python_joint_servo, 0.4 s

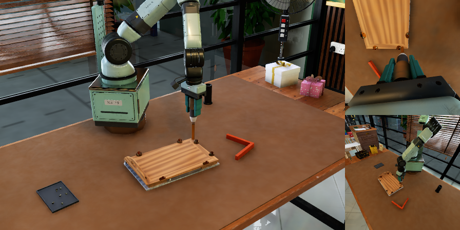R joints -25 45 -56 130 -118 -41 53, 338 -158 167, -1 0 -100, -76 65 0, 37. Camera 485 -1601 875, -14 88 -45, 99 15 -2
arm.servo_j([-0.431, 0.780, -0.974, 2.263, -2.053, -0.707, 0.933])
arm.gripper.move(0.037)

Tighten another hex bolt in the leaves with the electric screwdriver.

arm.servo_j([-0.412, 0.791, -0.976, 2.238, -2.063, -0.722, 0.934])
arm.gripper.move(0.000)
